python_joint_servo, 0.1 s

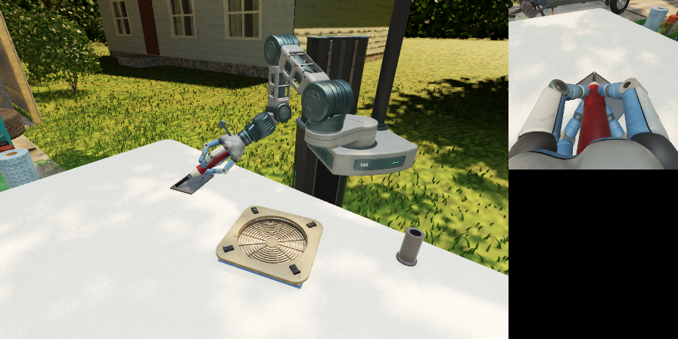R joints 65 95 55 133 -62 -13 43, -27 -517 73, 16 -86 -49, -76 21 -62, 27, tips 0 -21 156, 24 0 156, 0 26 156, -23 0 157. Torso joints 579. Base. Camera 879 -498 523, -87 15 -47, 17 98 0
arm.servo_j([1.132, 1.651, 0.957, 2.324, -1.074, -0.222, 0.749])
arm.gripper.move(0.027)
arm.move_thumb(0.000, -0.021, 0.156)
arm.move_index(0.024, 0.000, 0.156)
arm.move_middle(0.000, 0.026, 0.156)
arm.move_ring(-0.023, 0.000, 0.157)
torso.move(0.579)
base.move(0.000, 0.000, 0.000)

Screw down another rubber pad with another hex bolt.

arm.servo_j([1.133, 1.652, 0.958, 2.324, -1.072, -0.222, 0.747])
arm.gripper.move(0.013)
arm.move_thumb(0.001, 0.000, 0.144)
arm.move_index(-0.015, 0.002, 0.128)
arm.move_middle(0.004, -0.013, 0.129)
arm.move_ring(0.014, 0.002, 0.133)
